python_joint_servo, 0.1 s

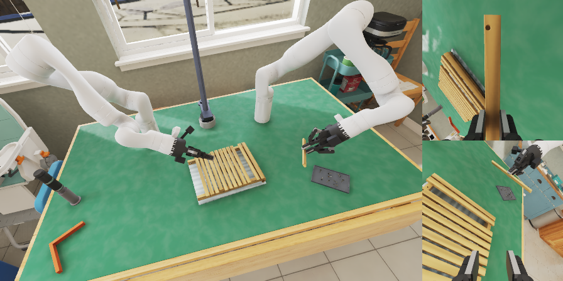R joints -32 40 -45 135 -99 31 39, 410 -66 188, 21 84 -50, 73 21 65, 31. L joints -20 46 16 92 -39 86 -85, 449 368 137, -19 -69 -70, 60 48 -64, 14. Camera 908 -96 795, -69 8 -72, 21 97 -10
right.servo_j([-0.553, 0.699, -0.782, 2.355, -1.720, 0.533, 0.684])
right.gripper.move(0.031)
left.servo_j([-0.347, 0.802, 0.276, 1.604, -0.677, 1.502, -1.487])
left.gripper.move(0.014)

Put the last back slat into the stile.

right.servo_j([-0.517, 0.718, -0.674, 2.360, -1.738, 0.677, 0.907])
right.gripper.move(0.034)
left.servo_j([-0.336, 0.804, 0.251, 1.640, -0.714, 1.515, -1.496])
left.gripper.move(0.000)
